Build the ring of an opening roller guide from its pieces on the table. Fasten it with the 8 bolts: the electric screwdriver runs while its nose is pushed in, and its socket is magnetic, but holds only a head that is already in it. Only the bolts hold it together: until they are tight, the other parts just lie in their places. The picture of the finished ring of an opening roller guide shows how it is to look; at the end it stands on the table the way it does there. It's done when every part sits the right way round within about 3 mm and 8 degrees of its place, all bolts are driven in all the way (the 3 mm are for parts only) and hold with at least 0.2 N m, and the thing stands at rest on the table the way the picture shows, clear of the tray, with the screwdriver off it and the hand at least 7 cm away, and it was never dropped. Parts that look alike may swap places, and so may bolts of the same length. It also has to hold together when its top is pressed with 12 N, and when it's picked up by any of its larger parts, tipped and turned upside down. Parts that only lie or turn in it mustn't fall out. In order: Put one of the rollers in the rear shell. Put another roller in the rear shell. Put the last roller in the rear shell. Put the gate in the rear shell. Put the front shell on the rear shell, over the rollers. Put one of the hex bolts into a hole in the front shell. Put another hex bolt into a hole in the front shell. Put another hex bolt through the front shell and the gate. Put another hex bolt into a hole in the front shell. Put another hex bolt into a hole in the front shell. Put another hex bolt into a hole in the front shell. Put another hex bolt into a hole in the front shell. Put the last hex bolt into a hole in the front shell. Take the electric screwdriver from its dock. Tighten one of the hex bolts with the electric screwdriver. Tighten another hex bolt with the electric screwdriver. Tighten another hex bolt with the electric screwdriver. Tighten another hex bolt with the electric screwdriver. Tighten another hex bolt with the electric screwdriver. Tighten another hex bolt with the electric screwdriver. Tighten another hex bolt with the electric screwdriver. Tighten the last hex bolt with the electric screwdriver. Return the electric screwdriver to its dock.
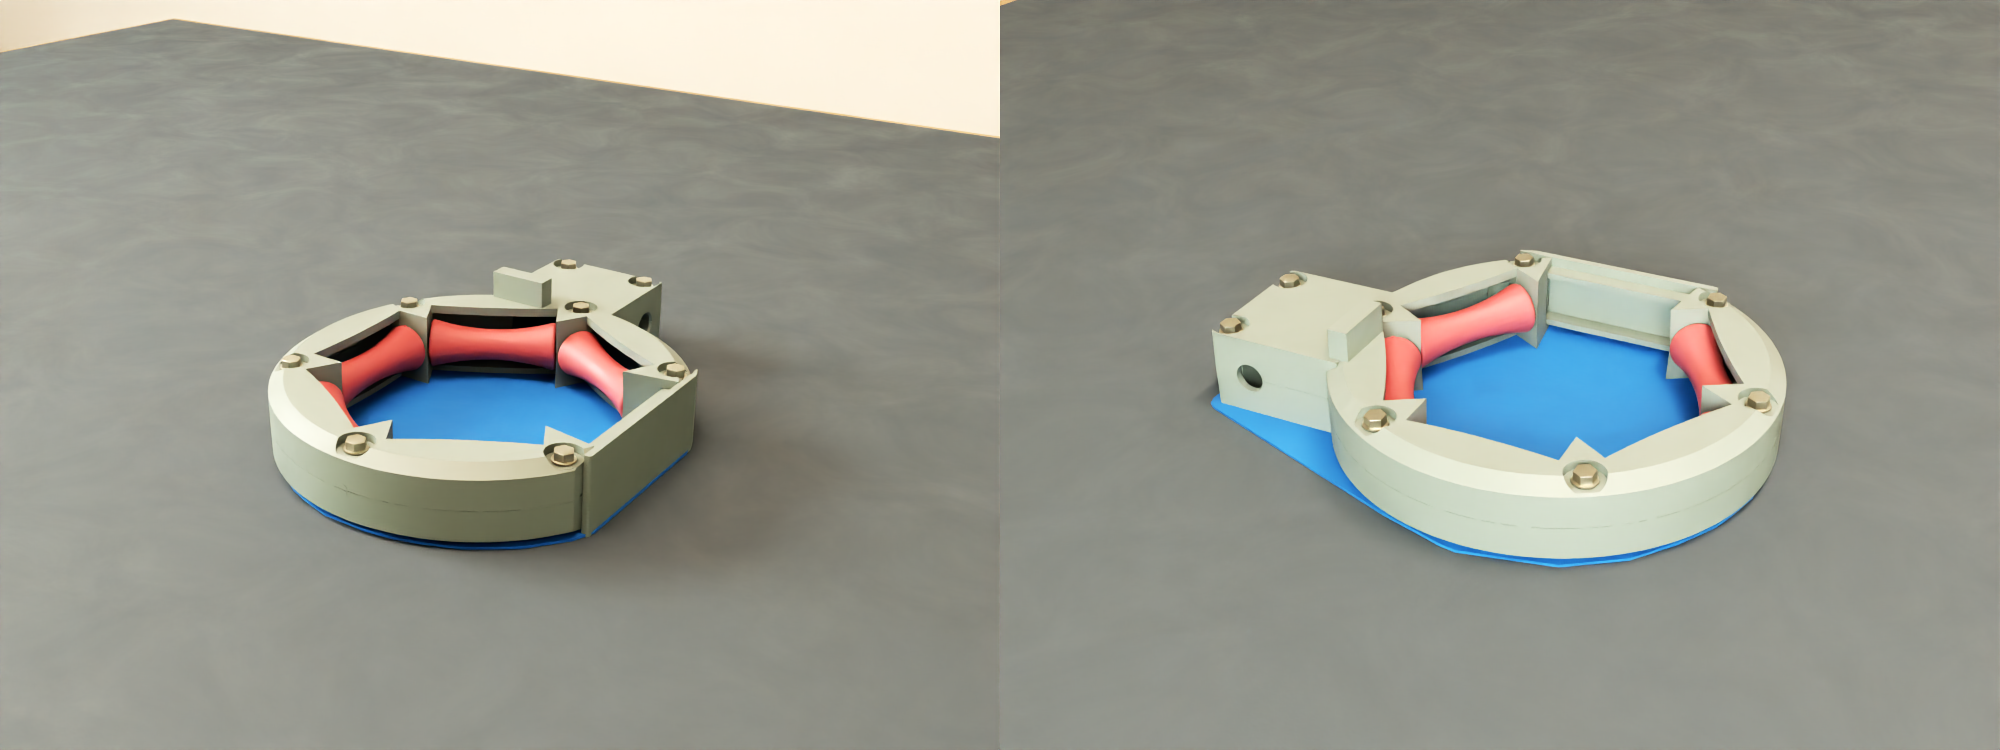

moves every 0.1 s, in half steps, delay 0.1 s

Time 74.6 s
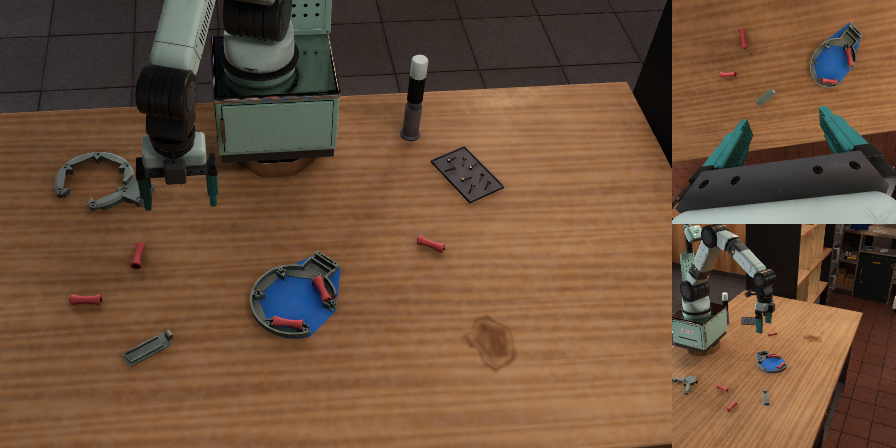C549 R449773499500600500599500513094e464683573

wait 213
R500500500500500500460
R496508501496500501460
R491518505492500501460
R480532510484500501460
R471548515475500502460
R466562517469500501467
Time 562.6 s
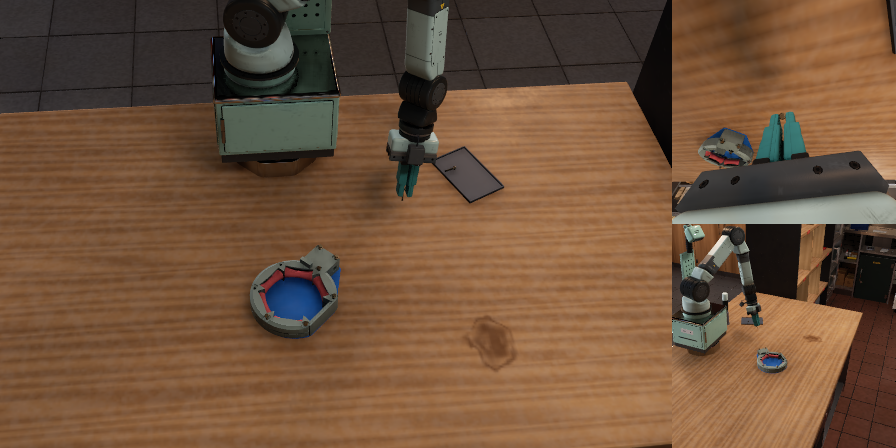C549 R548837567492595471599511508008e542703604

R436504445527490504500
R436504445524492503500e407498364
R436504445524492503500e395504374
R434502445526490502500e386510385
R427500441530490501500e369518392
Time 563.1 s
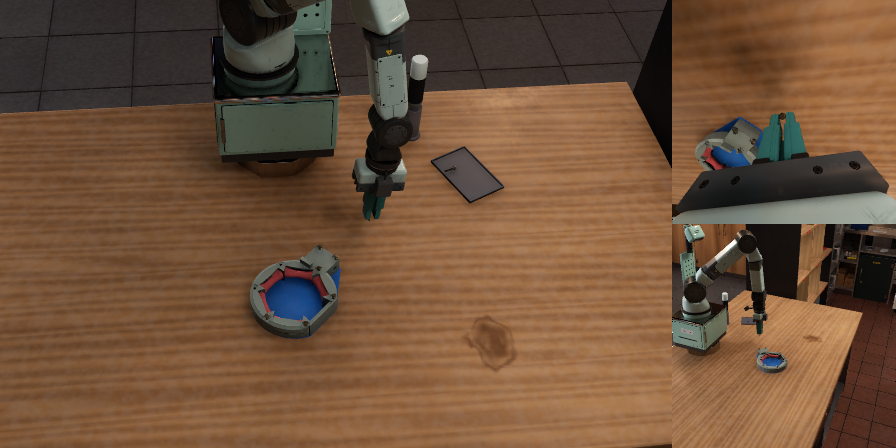C549 R531838553490599494598511519008e520701569

R427498441530490503500
R424500438530490503500
R424498438530488503500
R419496442530488503500
R417496449530490503500
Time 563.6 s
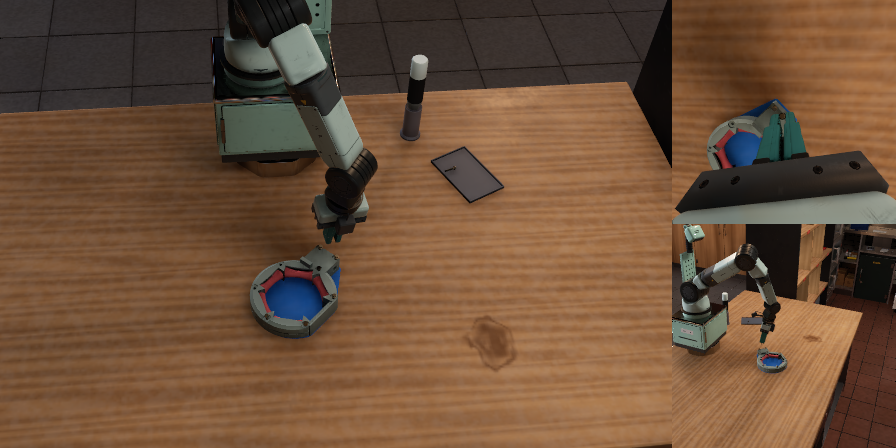C549 R510837537488597521595505531008e485708546

R415500458528490504500
R421506468524490503500
R435518481520492502500e456542480
R457526491511496503500
R477528495
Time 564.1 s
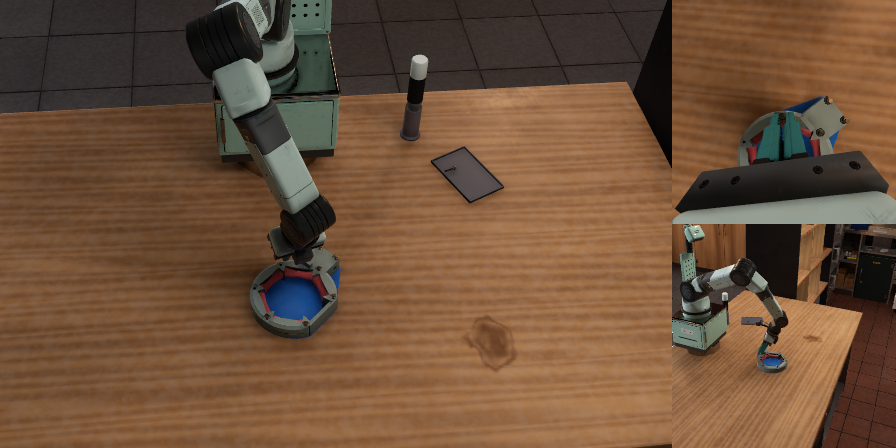C549 R490840528484590541592499539008e466720538

R491524497
R497516499500498500500
R502508499
hold
hold
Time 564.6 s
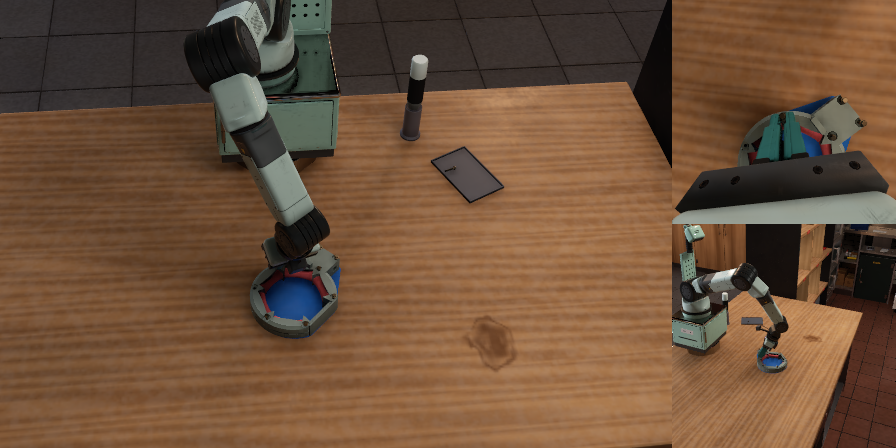C549 R489844528483589542592499540008e465725536

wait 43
R500502500
R500504500
R500506500
R500506500
R500506500
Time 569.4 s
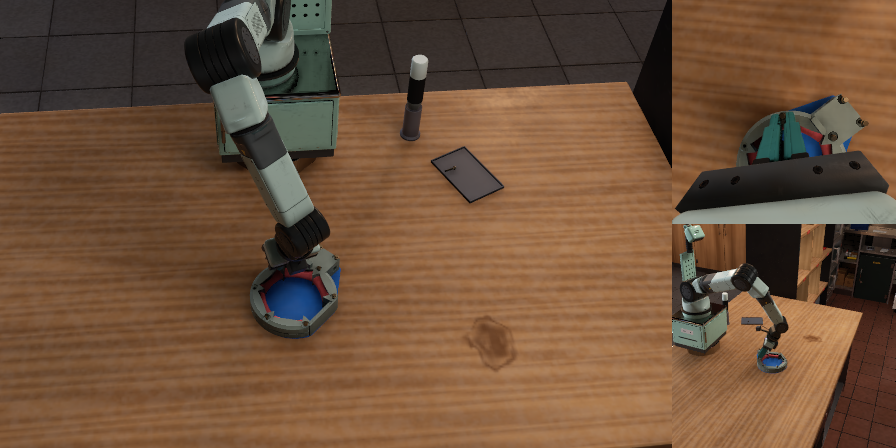C549 R489845528483589542592499540008e465725536

R500506500
R500508500
R500508500
R500506500
hold
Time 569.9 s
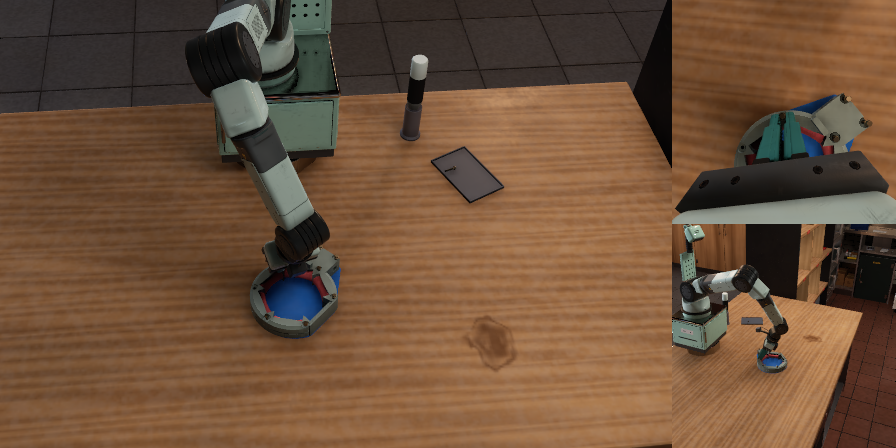C549 R489847527483589542592499540008e466727535

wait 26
R500500500500500500515
R500500500500500500507
hold
hold
R500496500
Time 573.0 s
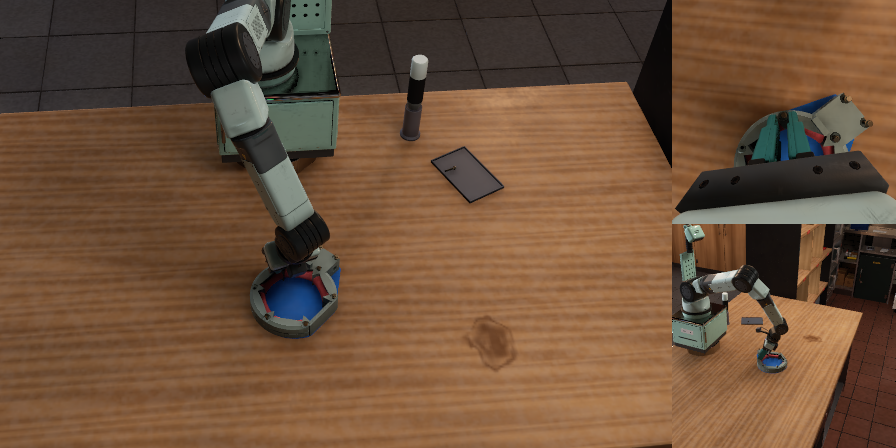C549 R489847527483589542592499540015e466727535

R501488497
R508474499500498500500
R520464502501494502500
R536462514502486506505
R555468529504478507500
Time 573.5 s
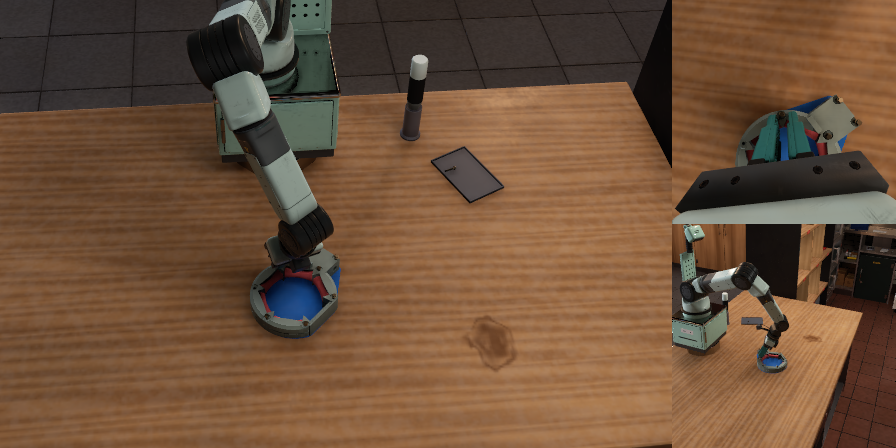C549 R491842527482589541591500542015e467723536

R568478543506472511500e569492505
R574488554504468511497
R574496562504466511500
R576500566506466513500
R573500565506468513500
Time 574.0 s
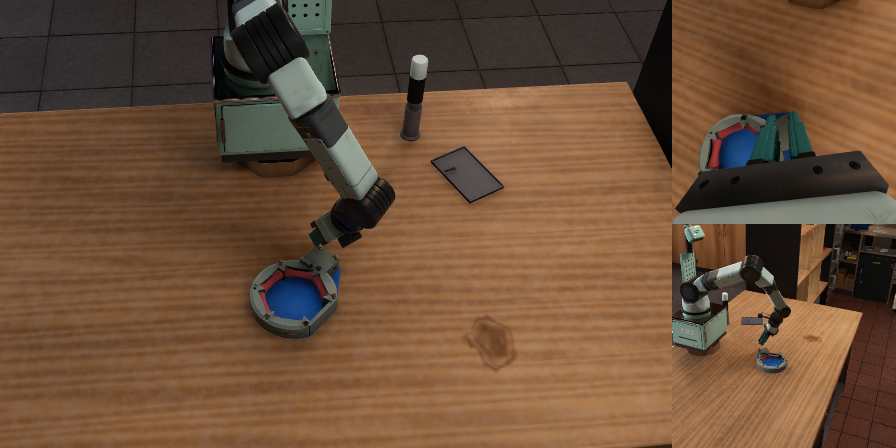C549 R509837540463585537576506564017e487721539

R574498567506466511500
R572498567504464511500e589522524
R571500566504466511500
R571500564506466511500
R571498566506466513500
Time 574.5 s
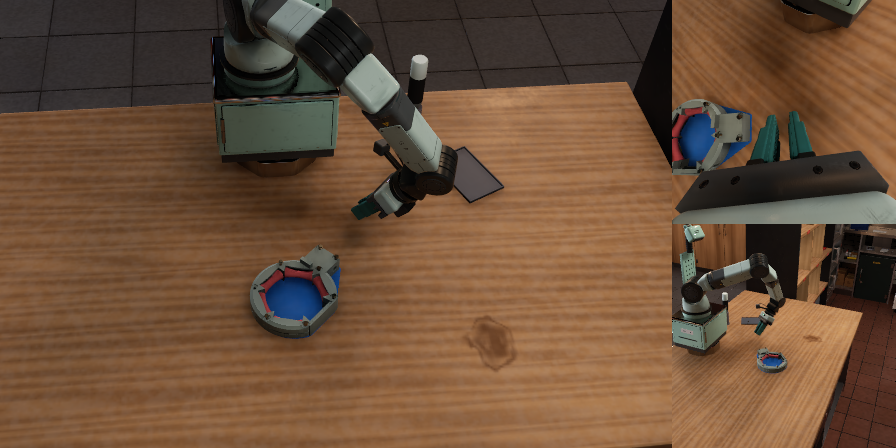C549 R529836558443578525551510585017e512726544

R574496567506466513500
R576498566506466511500
R576498566504466511500
R574498567504466511500e579544563
R574498567506466511500
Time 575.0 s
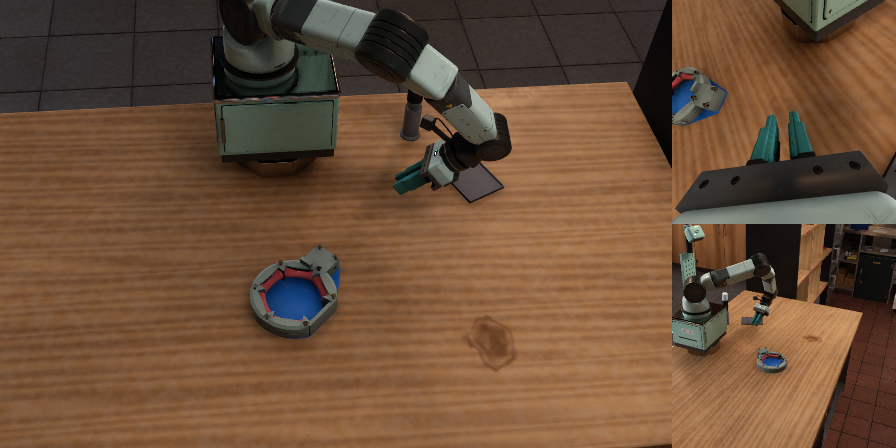C549 R549836575429570508520509598017e537735559

R573498565506466511500
R576500568504466511500
R571504566504466511500
R564514564506466511500
R557528560506468511500
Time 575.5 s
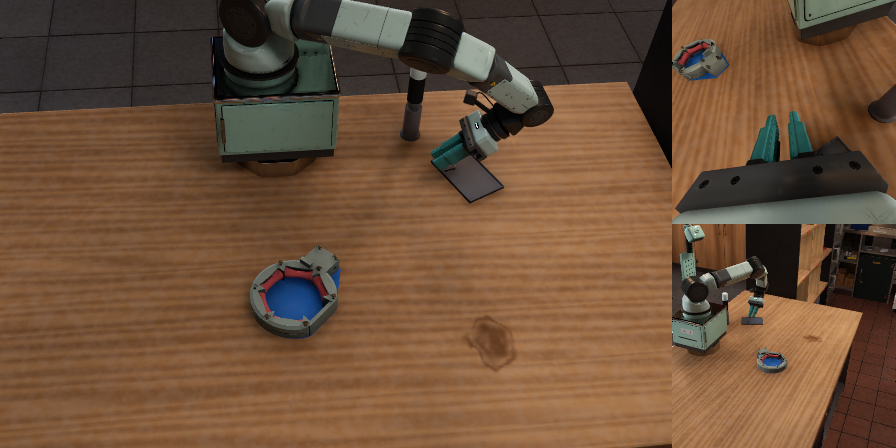C549 R569835593422562487487505599017e555748580

R544542551503472510500
R524550536502480506500
R511548522501488504500
R505540509
R501528502
